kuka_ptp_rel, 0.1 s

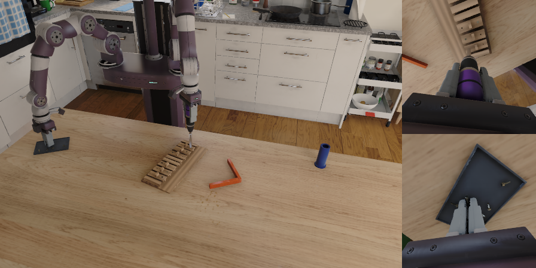R joints 22 43 37 76 2 19 -5, 456 -346 17, 7 -2 -100, 32 95 1, 8. L joints 23 1 41 107 1 31 111, 345 304 184, 1 -1 -100, -71 -71 0, 36. Torso joints 704. Base. Camera 1396 602 876, -79 -19 -58, -23 97 0

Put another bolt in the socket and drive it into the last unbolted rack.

R: PTP_REL {A1 -0.07, A2 -0.06, A3 0.02, A4 0.08, A5 -0.05, A6 0.02, A7 0.12}
R: GRIP(0.0)
L: GRIP(25.6)
